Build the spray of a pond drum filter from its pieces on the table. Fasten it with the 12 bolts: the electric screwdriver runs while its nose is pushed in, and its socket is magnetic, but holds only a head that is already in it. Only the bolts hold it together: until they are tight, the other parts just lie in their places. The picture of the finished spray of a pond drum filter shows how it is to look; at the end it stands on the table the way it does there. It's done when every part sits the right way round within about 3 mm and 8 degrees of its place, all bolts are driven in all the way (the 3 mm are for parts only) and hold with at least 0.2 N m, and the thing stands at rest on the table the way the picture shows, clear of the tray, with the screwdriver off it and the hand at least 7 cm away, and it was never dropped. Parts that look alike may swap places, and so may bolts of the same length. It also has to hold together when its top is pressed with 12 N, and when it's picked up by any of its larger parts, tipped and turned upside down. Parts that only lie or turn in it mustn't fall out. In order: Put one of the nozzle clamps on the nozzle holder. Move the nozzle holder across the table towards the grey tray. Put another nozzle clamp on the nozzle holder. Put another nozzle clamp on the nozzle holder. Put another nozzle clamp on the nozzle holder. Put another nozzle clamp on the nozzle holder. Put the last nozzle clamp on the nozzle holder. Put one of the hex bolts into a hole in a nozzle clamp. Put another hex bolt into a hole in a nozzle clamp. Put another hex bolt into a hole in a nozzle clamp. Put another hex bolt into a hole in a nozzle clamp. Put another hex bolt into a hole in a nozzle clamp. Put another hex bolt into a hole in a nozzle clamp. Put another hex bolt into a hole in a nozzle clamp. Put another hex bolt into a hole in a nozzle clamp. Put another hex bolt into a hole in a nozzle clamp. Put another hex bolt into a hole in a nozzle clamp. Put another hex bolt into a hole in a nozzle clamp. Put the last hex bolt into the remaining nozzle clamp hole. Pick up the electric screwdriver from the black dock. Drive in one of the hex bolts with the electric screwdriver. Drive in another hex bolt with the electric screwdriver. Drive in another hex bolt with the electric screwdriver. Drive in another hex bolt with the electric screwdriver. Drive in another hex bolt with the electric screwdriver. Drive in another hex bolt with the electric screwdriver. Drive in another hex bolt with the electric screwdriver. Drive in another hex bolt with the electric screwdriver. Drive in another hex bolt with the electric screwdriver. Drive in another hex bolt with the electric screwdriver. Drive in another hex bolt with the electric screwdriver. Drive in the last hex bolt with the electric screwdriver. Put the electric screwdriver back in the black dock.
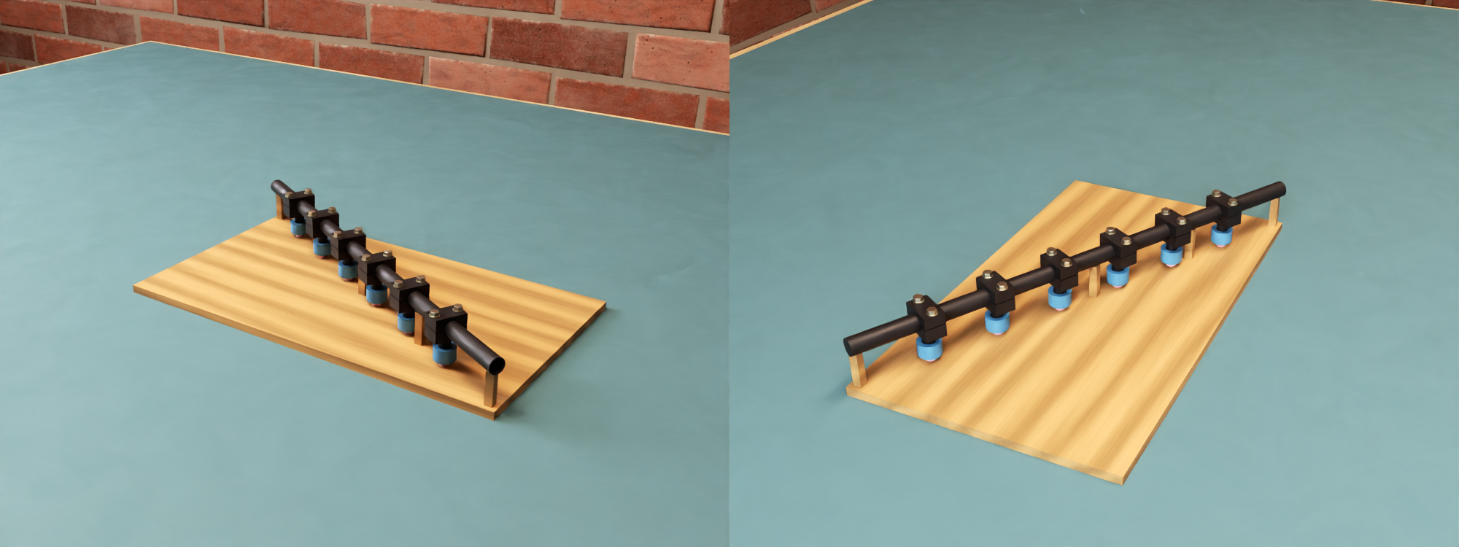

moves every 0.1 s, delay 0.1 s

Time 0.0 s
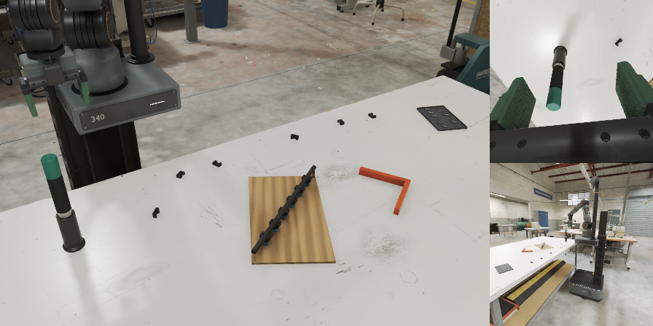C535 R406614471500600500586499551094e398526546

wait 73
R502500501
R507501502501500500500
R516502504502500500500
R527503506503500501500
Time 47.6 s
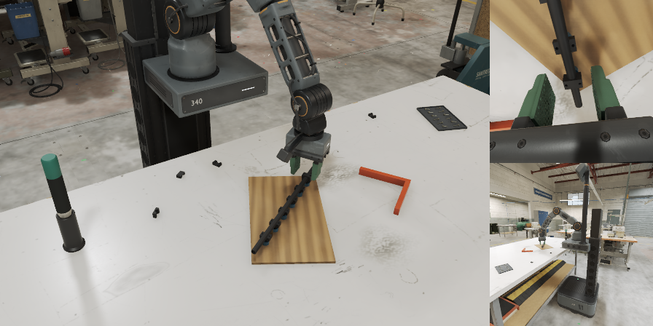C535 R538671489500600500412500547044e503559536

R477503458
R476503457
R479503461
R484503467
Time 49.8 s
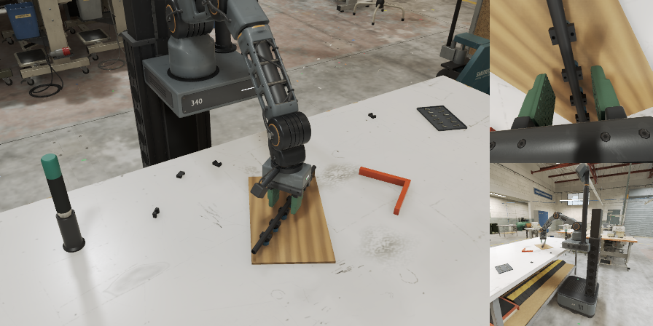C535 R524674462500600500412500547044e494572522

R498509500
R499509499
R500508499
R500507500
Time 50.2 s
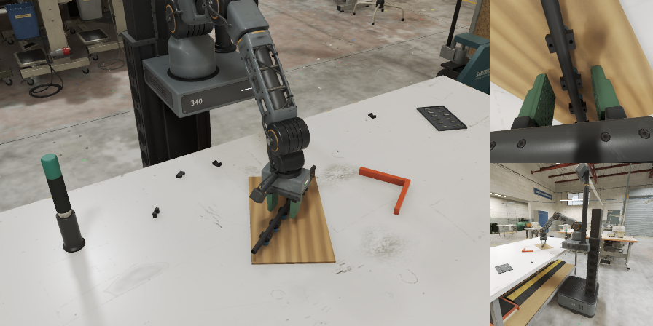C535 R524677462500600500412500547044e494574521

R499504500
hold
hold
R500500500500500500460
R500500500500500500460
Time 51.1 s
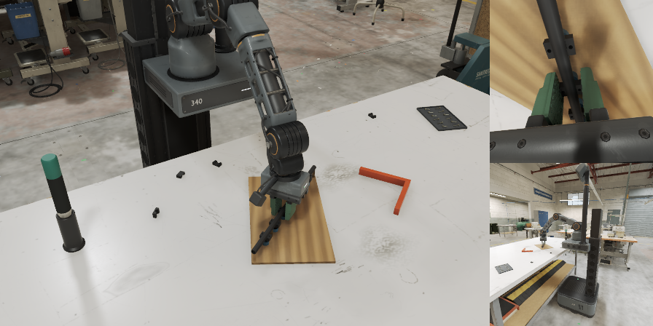C535 R524679462500600500412500547023e494576521

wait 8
R500498500
R500492500
R500484500
R501479501
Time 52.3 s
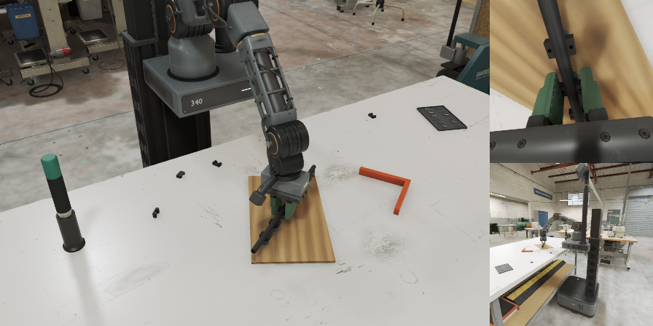C535 R524678462500600500412500547023e494575521

R505480505501498500500
R514484514501495500500
R521491523500493500500
R524496527500492500500
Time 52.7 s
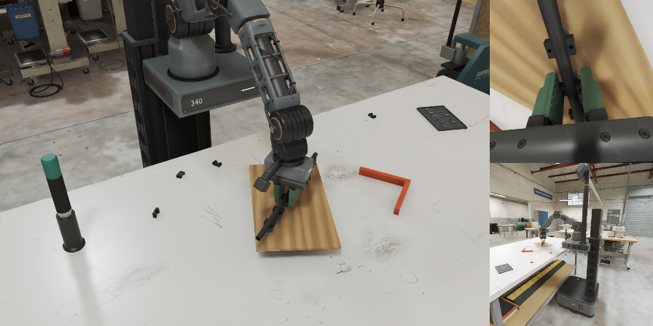C535 R526670464500600501410500544023e495569524

R525498528500491500500
R525499528500491500500
R525500529501491500500
R526500528501491499500
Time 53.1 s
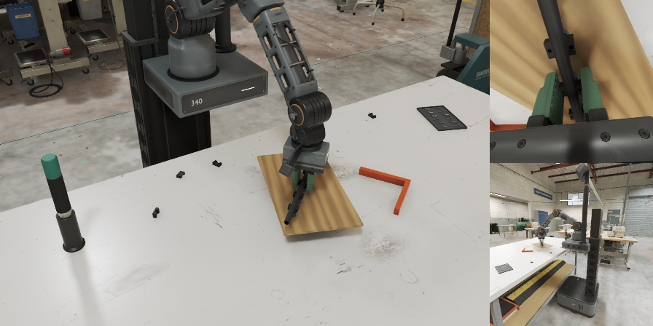C535 R536669475500600500406500533023e501564530

R526500528500491499500
R526499529500491500500
R526499530501491500500
R527499530501491500500
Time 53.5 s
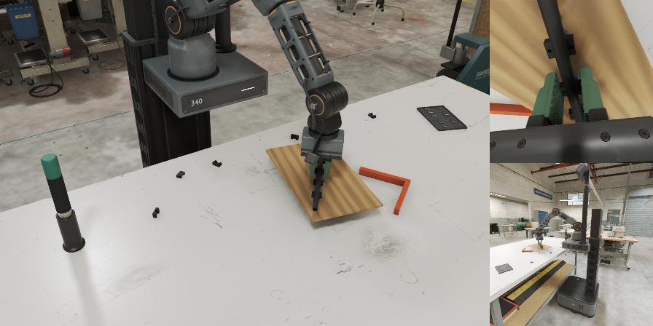C535 R549669490500600500402500518023e507562536

R527500530500491500500
R527500530500491500500
R526500529501491500500
R525499529501490500500
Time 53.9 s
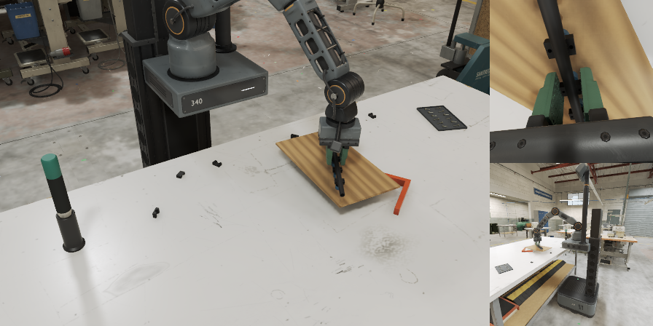C535 R560669503500600500400500504023e513562543

R526499530500490499500
R527499530500491499500
R528499529500491500500
R528499529501491500500
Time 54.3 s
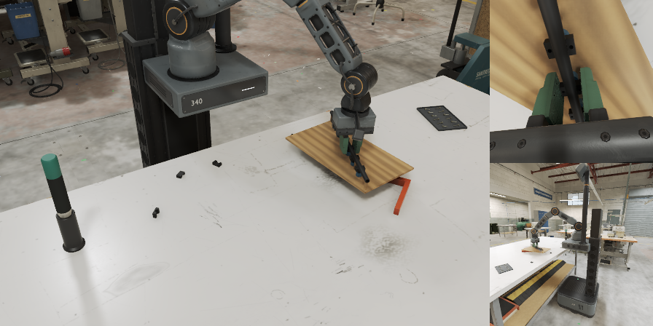C535 R572669516500600500401500489023e519563550

R527499529501491500500
R525498529500491500500
R525498529500491500500
R525498530500491499500
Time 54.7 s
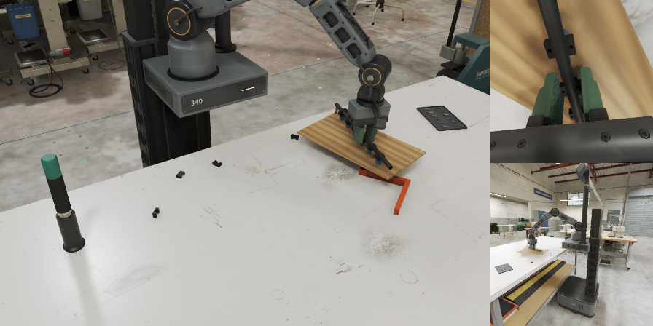C535 R584669529500600500403500476023e525566557

R523501528500492499500
R517507521501494500500
R511512512501496500500
R505514505
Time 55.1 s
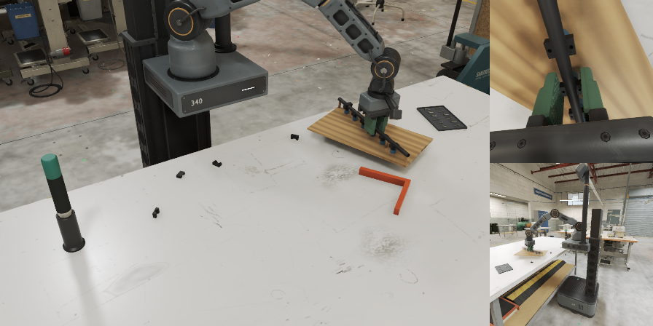C535 R593670541500600500407500464023e529570563

R501513502
R499512500
R499508500
R499504500
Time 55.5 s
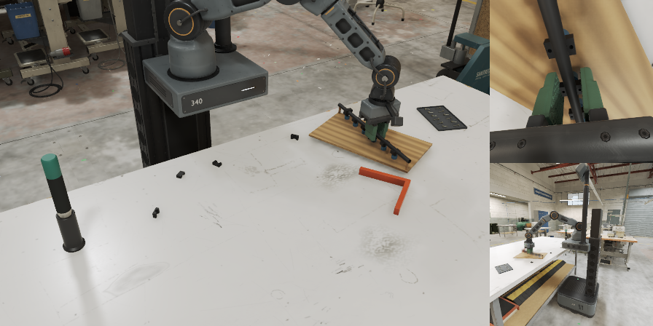C535 R594677542500600501407500463023e531574563

R500500500
hold
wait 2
R500500500
R500501500
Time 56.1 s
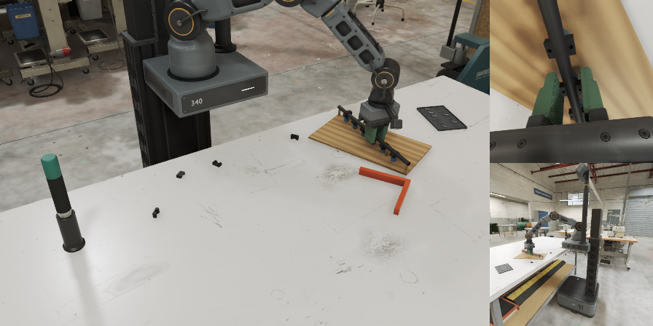C535 R594678542500600501407500463023e532575563

R500501500
R500501500
R500502501
hold
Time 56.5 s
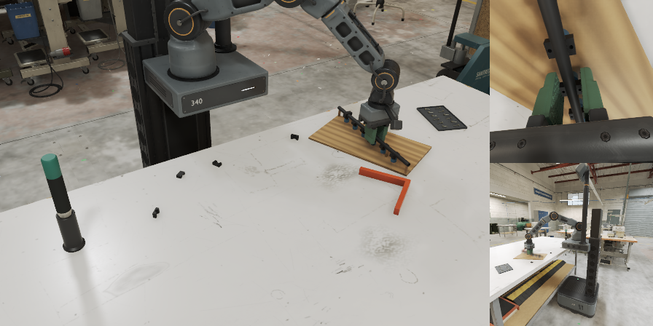C535 R594679542500600501407500463023e532576563

R500499500
hold
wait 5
R500500501500500500521
hold
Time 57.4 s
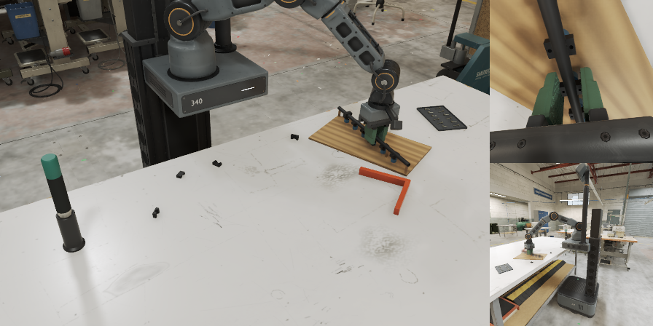C535 R594679542500600501407500463023e532576563

hold
R500500500
hold
hold
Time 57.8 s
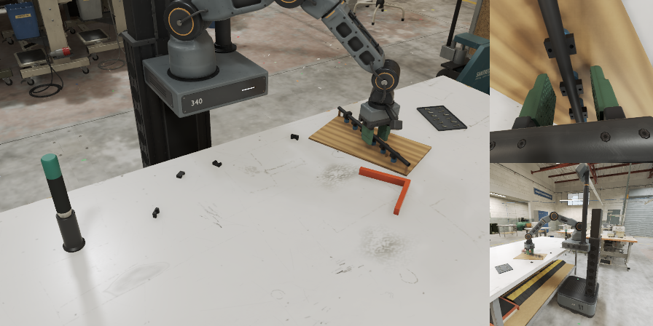C535 R595679542500600501407500463044e532576563

R500499500
R500494500
R500489500
R499484500
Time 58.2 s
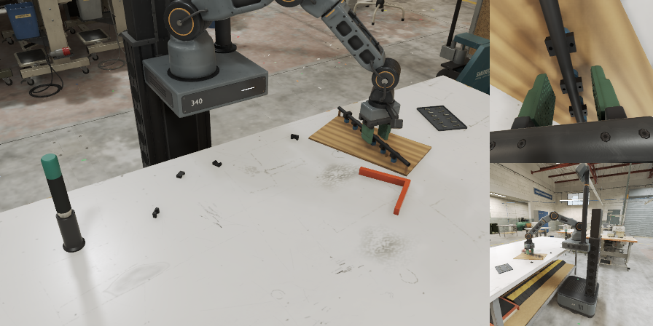C535 R595677542500600501407500463044e532575563

R499483500
R500486500
R500491501
hold
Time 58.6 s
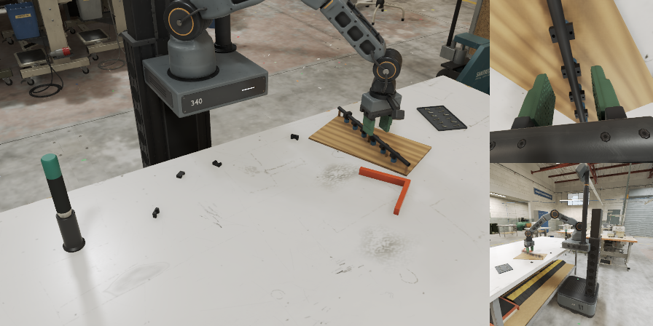C535 R594671542500600501407500463044e530571564

R500499500
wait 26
R500500500500499500481
R501500505497500502500
R503501512493500506500
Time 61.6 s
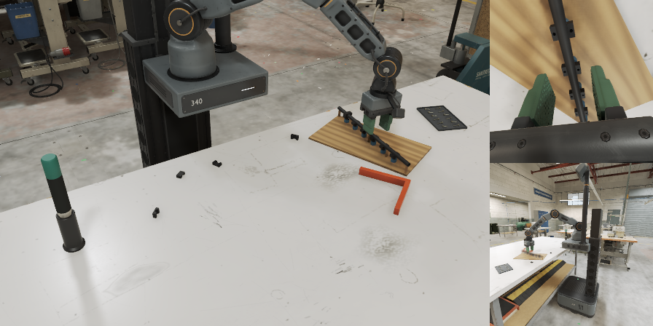C535 R594670542500600501407500462044e530570564

R505503523486500509500
R506505532479501510500
R508505539473500507500
R510506543468499503500
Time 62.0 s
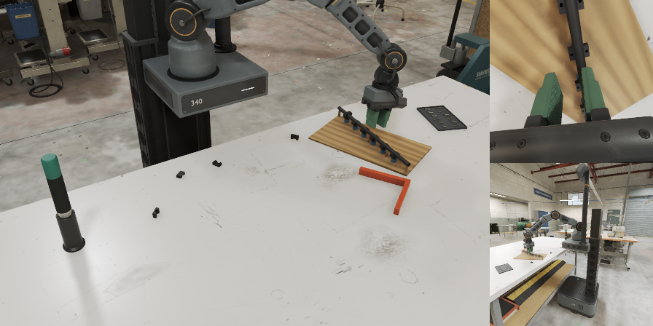C535 R596672552488597481408482465025e534574574

R509506543468497495500
R508505540470494489500
R508504537473491484500
R508505537476489480500
